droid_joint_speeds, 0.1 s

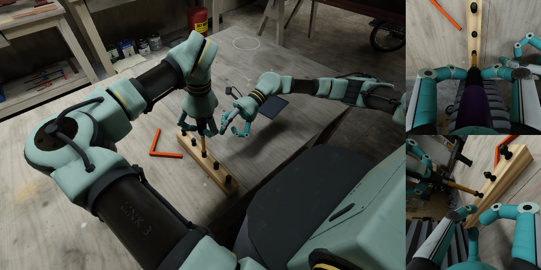R joints 47 45 -59 99 -76 58 -83, 467 -57 127, -1 93 -37, 0 -37 -93, 10, tips 0 0 147, 17 10 109, -16 10 108. L joints 94 18 -88 101 -123 114 -15, 467 33 207, 0 1 -100, 50 -87 0, 27, tips 0 23 132, 18 -10 132, -18 -10 132. Torso joints 337. Base. Camera 151 245 661, 51 -35 -78, -61 -79 -5

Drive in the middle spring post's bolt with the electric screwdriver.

[0.00, 0.00, 0.00, -0.01, 0.00, 0.00, 0.00, 0.93, 0.000, 0.000, 0.000, 0.000, 0.000, 0.000, 0.000, 0.000, 0.000, -0.08, 0.00, -0.04, 0.01, -0.05, -0.07, 0.03, 0.83, 0.000, 0.000, 0.000, -0.010, 0.001, -0.008, 0.000, 0.000, 0.000, 0.000, 0.000, 0.000, 0.00]
